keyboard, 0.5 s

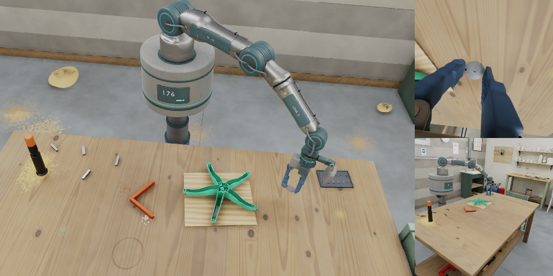R 430 1211 955, -15 96 -22, 89 3 -45, 38. Base. Camera 1283, 4 70 71, 100 -6 0

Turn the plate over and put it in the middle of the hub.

> a3 r5 w6 k1 q18 j9 x1
